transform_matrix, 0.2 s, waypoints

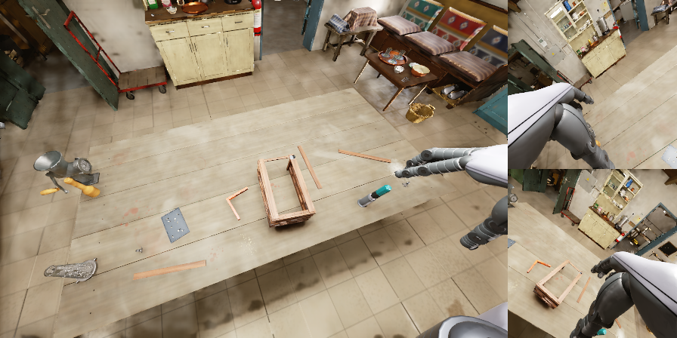R 218 -313 629, 1 0 -100, 100 0 1, 96, tips 15 -12 123, 26 105 124, 5 106 125, -16 106 122, -40 102 103. L 594 433 611, 4 -2 -100, -100 4 -4, 72, tips 15 12 123, 26 -105 125, 5 -43 74, -11 -40 66, -27 -38 60. Base. Head -18 60. Camera 224 -21 878, 48 -16 -86, -32 -95 0
right matrix: 0.002 1.000 0.005 0.218 1.000 -0.002 -0.002 -0.313 -0.002 0.005 -1.000 0.629; gripper: 0.096; thumb: 0.015 -0.012 0.123; index: 0.026 0.105 0.124; middle: 0.005 0.106 0.125; ring: -0.016 0.106 0.122; little: -0.040 0.102 0.103
left matrix: -0.046 -0.998 0.039 0.594 -0.999 0.045 -0.022 0.433 0.020 -0.040 -0.999 0.611; gripper: 0.072; thumb: 0.015 0.012 0.123; index: 0.026 -0.105 0.125; middle: 0.005 -0.043 0.074; ring: -0.011 -0.040 0.066; little: -0.027 -0.038 0.060
base: 0.000 0.000 0.000
head: -0.321 1.042

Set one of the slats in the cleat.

left matrix: -0.091 -0.992 0.090 0.594 -0.994 0.086 -0.061 0.444 0.052 -0.095 -0.994 0.588; gripper: 0.071; index: 0.026 -0.104 0.124; ring: -0.011 -0.040 0.067
